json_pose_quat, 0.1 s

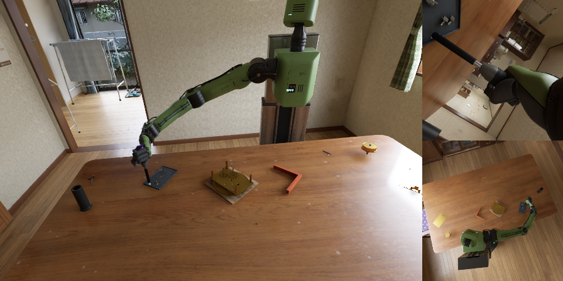R 493 -692 926, 85 -52 -5, 52 85 -4, 0, tips 35 64 102, 20 37 69, 6 36 68, -9 33 62. Base. Camera 1167 -219 1440, -85 -16 -51, -15 99 -6
{"arm": {"position": [0.493, -0.692, 0.926], "rotation": [0.660, 0.184, 0.700, -0.201], "gripper": 0.000, "thumb": [0.035, 0.064, 0.102], "index": [0.020, 0.037, 0.069], "middle": [0.006, 0.036, 0.068], "ring": [-0.009, 0.033, 0.062]}, "base": [0.000, 0.000, 0.000]}

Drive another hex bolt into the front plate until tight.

{"arm": {"position": [0.499, -0.688, 0.937], "rotation": [0.658, 0.182, 0.703, -0.198], "thumb": [0.034, 0.065, 0.102], "index": [0.021, 0.046, 0.057], "middle": [0.005, 0.044, 0.059], "ring": [-0.011, 0.043, 0.054]}}
